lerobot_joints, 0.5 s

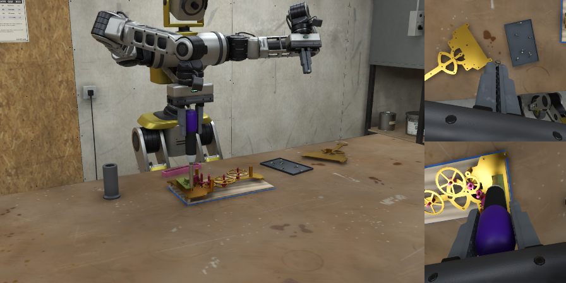R joints 109 30 -120 67 -66 80 30, 556 -224 188, -2 0 -100, 0 -100 0, 35. L joints 87 76 -58 125 -88 93 34, 398 289 306, 41 -11 -90, -26 -97 0, 2. Torso joints 373. Base. Camera 1568 -702 450, -85 46 -25, 47 88 -1
{"right_j1.pos": 108.9, "right_j2.pos": 29.5, "right_j3.pos": -120.0, "right_j4.pos": 66.8, "right_j5.pos": -66.1, "right_j6.pos": 79.6, "right_j7.pos": 30.2, "right_grip.pos": 31, "left_j1.pos": 86.8, "left_j2.pos": 76.0, "left_j3.pos": -57.8, "left_j4.pos": 124.9, "left_j5.pos": -87.9, "left_j6.pos": 93.3, "left_j7.pos": 34.0, "left_grip.pos": 2, "t1.pos": 372.8, "forward.pos": 0.0, "left.pos": 0.0, "turn_left.pos": 0.0}

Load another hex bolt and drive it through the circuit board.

{"right_j1.pos": 112.8, "right_j2.pos": 28.4, "right_j3.pos": -118.2, "right_j4.pos": 67.9, "right_j5.pos": -64.5, "right_j6.pos": 83.6, "right_j7.pos": 32.6, "right_grip.pos": 22, "left_j1.pos": 79.4, "left_j2.pos": 77.4, "left_j3.pos": -59.1, "left_j4.pos": 125.0, "left_j5.pos": -85.2, "left_j6.pos": 79.1, "left_j7.pos": 21.9, "left_grip.pos": 3, "t1.pos": 372.7, "forward.pos": 0.0, "left.pos": -0.1, "turn_left.pos": 0.0}
